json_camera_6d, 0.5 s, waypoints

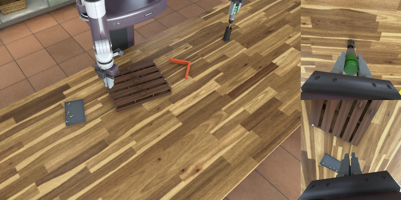R -189 -74 1151, 0 64 77, 87 38 -31, 8. L 499 -534 1499, -2 61 79, 85 -40 34, 34. Base. Camera 1022, 1 -63 -77
{"right": {"position": [-0.189, -0.074, 1.151], "rotation": [0.485, -0.674, 0.557, 0.874, 0.376, -0.307], "gripper": 0.008}, "left": {"position": [0.499, -0.534, 1.499], "rotation": [-0.522, -0.684, 0.510, 0.853, -0.401, 0.335], "gripper": 0.034}, "base": [0.000, 0.000, 0.000]}

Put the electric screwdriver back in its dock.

{"right": {"position": [-0.189, -0.074, 1.151], "rotation": [0.485, -0.675, 0.556, 0.874, 0.376, -0.307], "gripper": 0.009}, "left": {"position": [0.498, -0.505, 1.529], "rotation": [-0.522, -0.684, 0.510, 0.853, -0.401, 0.334], "gripper": 0.001}, "base": [0.000, 0.000, 0.000]}
